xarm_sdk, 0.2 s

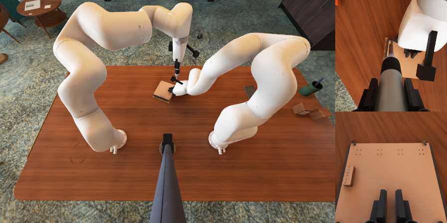R 413 -27 57, 31 71 -64, 92 -40 0, 10. L 467 -59 257, 0 0 -100, -96 26 0, 31. Camera -100 0 786, 42 0 -91, 0 -100 0
right.set_servo_cartesian([412.5, -27.5, 56.9, 179.9, -50.4, 66.5])
right.set_gripper_position(95)
left.set_servo_cartesian([466.7, -59.3, 256.6, 179.8, 0.0, -105.3])
left.set_gripper_position(297)

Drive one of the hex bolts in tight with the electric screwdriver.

right.set_servo_cartesian([411.0, -27.8, 53.0, 180.3, -50.0, 66.2])
right.set_gripper_position(96)
left.set_servo_cartesian([465.2, -58.2, 244.5, 179.7, 0.1, -105.3])
left.set_gripper_position(0)
